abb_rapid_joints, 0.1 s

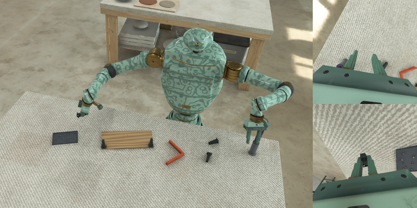R joints 15 64 2 91 91 -132 120, 386 -619 67, -14 -34 -93, 95 22 -23, 15. L joints 102 76 -82 117 -135 105 27, 495 389 223, 32 9 -94, 32 -95 2, 42. Torso joints 256. Base. Camera 1770 53 1441, -75 -12 -65, -21 98 7
T_ROB_R: MoveAbsJ [15.0,63.8,2.5,91.5,91.4,-131.9,119.6], vmax, fine, tool0;
T_ROB_R: g_MoveTo 15.2;
T_ROB_L: MoveAbsJ [101.8,75.7,-81.9,116.7,-135.4,105.2,26.5], vmax, fine, tool0;
T_ROB_L: g_MoveTo 41.8;
Set_torso [256.1];
Set_base [0.0,0.0,0.0];

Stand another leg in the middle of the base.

T_ROB_R: MoveAbsJ [21.5,65.3,-3.2,88.4,111.5,-137.9,120.8], vmax, fine, tool0;
T_ROB_R: g_MoveTo 0.5;
